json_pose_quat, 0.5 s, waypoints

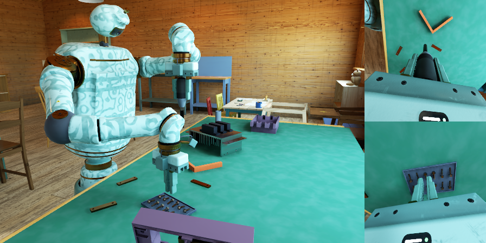R 531 -265 52, 0 1 -100, 95 -31 0, 9. L 476 -55 309, 0 0 -100, 100 1 0, 37. Base. Camera 880 -937 445, -40 88 -23, 91 41 -1
{"right": {"position": [0.531, -0.265, 0.052], "rotation": [0.001, -0.808, -0.589, -0.002], "gripper": 0.009}, "left": {"position": [0.476, -0.055, 0.309], "rotation": [0.000, 0.704, 0.710, -0.003], "gripper": 0.037}, "base": [0.000, 0.000, 0.000]}

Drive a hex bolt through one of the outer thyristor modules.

{"right": {"position": [0.529, -0.270, 0.040]}, "left": {"position": [0.476, -0.054, 0.309], "gripper": 0.027}}
